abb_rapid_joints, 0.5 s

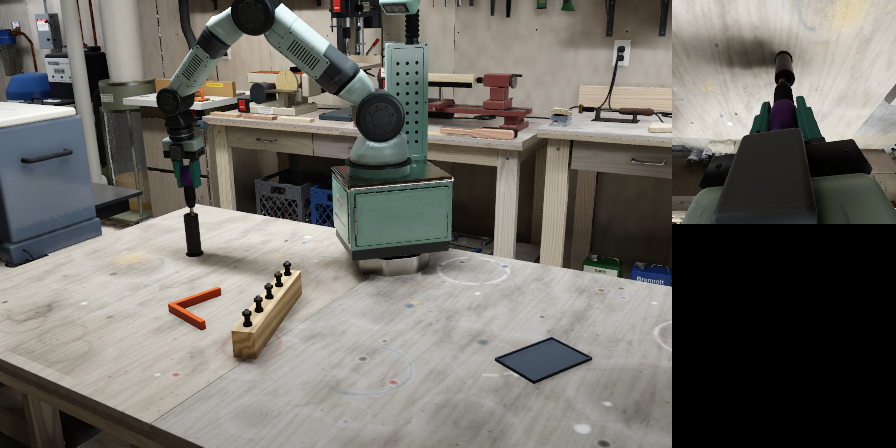R joints 98 42 -21 97 11 44 -93, -215 -490 202, -9 5 -99, -48 -87 0, 35. Camera 1541 -449 627, -93 19 -31, 21 98 -3
MoveAbsJ [97.7,41.6,-21.1,97.5,11.5,44.0,-93.2], vmax, fine, tool0;
g_MoveTo 34.5;

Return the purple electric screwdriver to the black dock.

MoveAbsJ [98.4,44.6,-20.0,97.6,12.3,41.0,-93.5], vmax, fine, tool0;
g_MoveTo 0.0;
